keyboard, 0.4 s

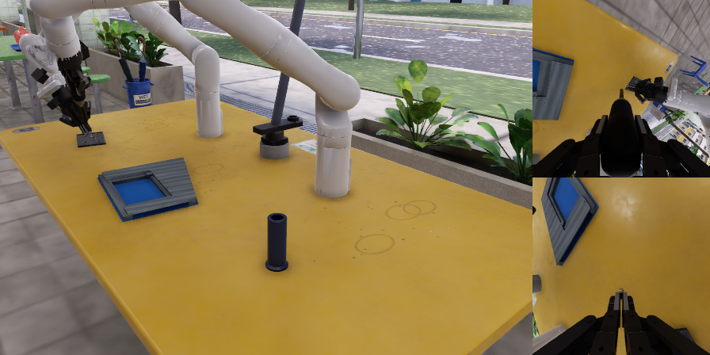R -608 444 1473, 49 83 -26, -84 53 11, 2. L -520 247 1238, -19 74 64, -74 -54 40, 37. Camera 536, 0 39 92, 100 0 0

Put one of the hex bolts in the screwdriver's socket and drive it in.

R> d12 r8 s34 k18 q20 x2 L> x37
